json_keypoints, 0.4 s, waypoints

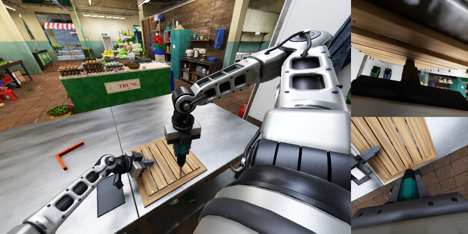R 291 -301 946, 1 -1 -100, -53 -85 0, 32. L 436 -252 799, -10 -80 -60, 99 -12 0, 0. Base. Head -47 33. Camera 100 -64 1294, 58 -61 -54, -73 -68 0
{"right": {"points": [290.4, -300.4, 1065.8, 304.7, -278.9, 945.7, 277.4, -323.1, 945.8]}, "left": {"points": [447.5, -156.0, 870.9, 445.8, -252.8, 799.4, 426.0, -250.4, 799.3]}, "base": [0.0, 0.0, 0.000], "head": [-0.818, 0.573]}

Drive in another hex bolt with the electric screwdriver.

{"right": {"points": [290.4, -301.3, 1062.0, 296.4, -292.5, 942.1, 285.7, -309.7, 942.0]}, "left": {"points": [447.8, -155.9, 867.9, 446.1, -252.1, 795.4, 426.0, -249.6, 795.5]}, "base": [-0.1, 0.0, 0.000], "head": [-0.815, 0.574]}
